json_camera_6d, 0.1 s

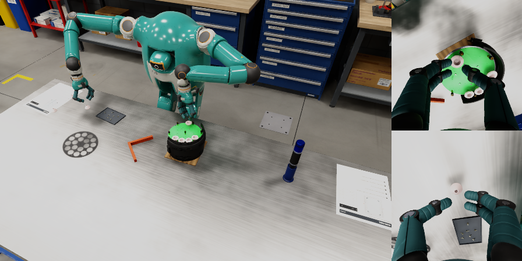R -650 -179 1617, 1 74 67, 63 -53 57, 22, tips 0 -18 134, 12 21 138, -12 21 138. L -39 -69 1342, 8 80 60, 63 43 -65, 18, tips 0 18 145, 12 -17 147, -12 -17 147. Base. Camera 1007, -1 -74 -67
{"right": {"position": [-0.650, -0.179, 1.617], "rotation": [-0.778, -0.417, 0.470, 0.628, -0.526, 0.573], "gripper": 0.022, "thumb": [0.000, -0.018, 0.134], "index": [0.012, 0.021, 0.138], "middle": [-0.012, 0.021, 0.138]}, "left": {"position": [-0.039, -0.069, 1.342], "rotation": [0.776, -0.426, 0.465, 0.626, 0.427, -0.653], "gripper": 0.018, "thumb": [0.000, 0.018, 0.145], "index": [0.012, -0.017, 0.147], "middle": [-0.012, -0.017, 0.147]}, "base": [0.000, 0.000, 0.000]}

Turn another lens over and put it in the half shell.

{"right": {"position": [-0.650, -0.179, 1.617], "rotation": [-0.778, -0.417, 0.470, 0.628, -0.526, 0.573], "gripper": 0.025, "thumb": [0.000, -0.023, 0.132], "index": [0.012, 0.023, 0.133], "middle": [-0.012, 0.023, 0.134]}, "left": {"position": [-0.039, -0.069, 1.342], "rotation": [0.776, -0.426, 0.465, 0.626, 0.427, -0.653], "gripper": 0.018, "thumb": [0.000, 0.018, 0.145], "index": [0.012, -0.017, 0.147], "middle": [-0.012, -0.016, 0.146]}, "base": [0.000, 0.000, 0.000]}
